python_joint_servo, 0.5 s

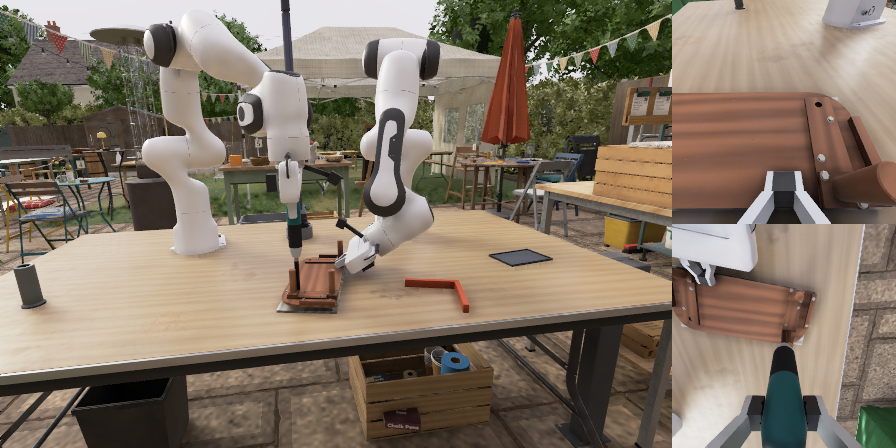R joints 25 14 10 118 -3 48 -49, 539 -27 221, 0 1 -100, 100 -7 0, 31. L joints 11 28 9 142 88 54 13, 394 94 34, -21 -83 -52, -97 24 -1, 0. Camera 1301 -38 380, -96 13 -25, 14 99 -3
right.servo_j([0.431, 0.239, 0.182, 2.066, -0.047, 0.837, -0.862])
right.gripper.move(0.031)
left.servo_j([0.196, 0.481, 0.166, 2.475, 1.534, 0.941, 0.225])
left.gripper.move(0.000)

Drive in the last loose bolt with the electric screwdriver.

right.servo_j([0.430, 0.243, 0.182, 2.073, -0.046, 0.822, -0.862])
right.gripper.move(0.022)
left.servo_j([0.199, 0.496, 0.166, 2.470, 1.539, 0.932, 0.218])
